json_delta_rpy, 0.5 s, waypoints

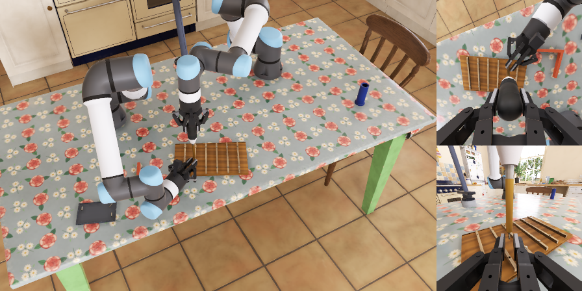R 530 -204 831, -59 80 -12, 81 59 0, 14. L 517 -184 1018, 0 -2 -100, -32 -95 2, 36. Camera 1603 -565 2151, -62 28 -73, 42 91 -1

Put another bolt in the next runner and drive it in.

{"right": {"position": {"x": 4.4, "y": -6.6, "z": 1.0}, "grip": 0.15}, "left": {"position": {"x": 0.0, "y": 0.0, "z": 1.1}, "grip": 0.32}}
